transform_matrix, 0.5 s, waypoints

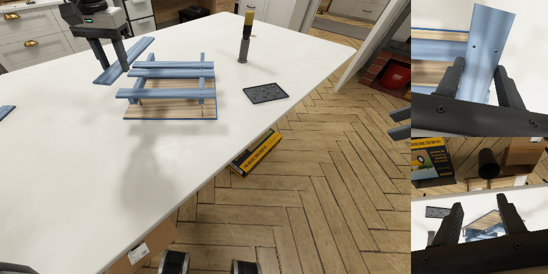R 376 -302 184, 25 43 -87, -86 50 0, 47. L 520 294 180, 0 -1 -100, 4 100 -1, 43. Base. Head 7 49. Camera 117 10 400, 65 8 -76, 12 -99 0
right matrix: -0.438 -0.863 0.251 0.376 -0.746 0.505 0.433 -0.302 -0.501 0.003 -0.866 0.184; gripper: 0.047
left matrix: -0.999 0.040 -0.001 0.520 0.040 0.999 -0.007 0.294 0.000 -0.007 -1.000 0.180; gripper: 0.043
base: 0.000 0.000 0.000
head: 0.124 0.857

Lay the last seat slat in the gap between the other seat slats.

right matrix: -0.438 -0.863 0.251 0.376 -0.746 0.505 0.434 -0.302 -0.501 0.003 -0.865 0.184
left matrix: -0.847 -0.532 0.007 0.560 -0.532 0.847 -0.008 0.216 -0.001 -0.010 -1.000 0.180; gripper: 0.030
head: 0.123 0.857
